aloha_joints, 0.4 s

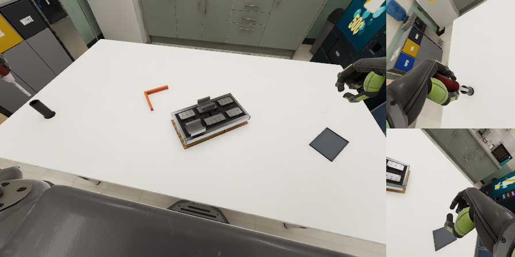R joints 59 63 -29 109 70 -92 22, 484 -330 263, 1 -1 -100, 98 17 1, 3, tips 18 34 106, 18 60 108, 6 43 74, -10 40 66, -21 39 60. L joints 49 78 -6 54 59 -84 -9, 392 750 250, -4 0 -100, -87 -49 3, 26, tips 16 -22 124, 25 -62 126, 6 -63 125, -10 -43 56, -22 -42 51. Torso joints 355. Base. Head 12 56. Camera 92 20 552, 55 11 -83, 21 -98 0
[0.853, 1.358, -0.096, 0.947, 1.031, -1.459, -0.163, 0.27, 0.016, -0.022, 0.124, 0.025, -0.062, 0.126, 0.006, -0.063, 0.125, -0.010, -0.043, 0.056, -0.022, -0.042, 0.051, 1.030, 1.099, -0.503, 1.910, 1.228, -1.601, 0.391, 0.03, 0.018, 0.034, 0.106, 0.018, 0.060, 0.108, 0.006, 0.043, 0.074, -0.010, 0.040, 0.066, -0.021, 0.039, 0.060, 0.355, 0.000, 0.000, 0.000, 0.207, 0.971]

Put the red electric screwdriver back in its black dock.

[0.845, 1.363, -0.093, 0.962, 1.035, -1.462, -0.152, 0.12, 0.017, -0.038, 0.121, 0.023, -0.052, 0.122, 0.006, -0.056, 0.122, -0.010, -0.043, 0.056, -0.021, -0.042, 0.051, 1.024, 1.105, -0.498, 1.907, 1.232, -1.594, 0.386, 0.04, 0.018, 0.033, 0.106, 0.018, 0.060, 0.108, 0.006, 0.043, 0.073, -0.010, 0.040, 0.066, -0.021, 0.039, 0.060, 0.355, 0.000, 0.043, 0.001, 0.207, 0.971]
